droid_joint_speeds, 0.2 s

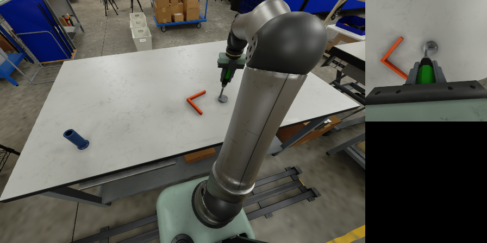R joints 30 18 6 91 -2 71 -3, 500 -217 144, 2 -1 -100, -35 -94 0, 27. Torso joints 307. Base. Camera 4 131 550, 58 -15 -80, -25 -97 0

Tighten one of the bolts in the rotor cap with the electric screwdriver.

[0.00, 0.00, 0.00, 0.00, 0.00, 0.00, 0.00, 1.00, 0.000, 0.000, 0.000, 0.00]
